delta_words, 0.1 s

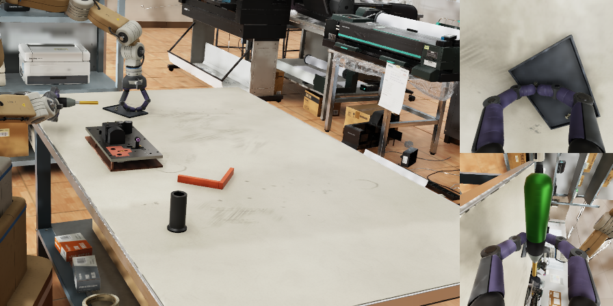R -529 605 2126, -4 16 99, -4 -99 16, 27, tips 0 -22 146, 0 21 146. L -301 696 2396, 7 100 3, -91 8 -40, 1, tips 0 9 129, 0 -8 130. Base. Camera 1457, 3 33 94, 100 -8 0

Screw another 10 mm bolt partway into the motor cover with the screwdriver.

R up 1 close 15t500528488i500461479 L left 6 down 2 near 2 tipleft 2 open 2t500501501i500499501
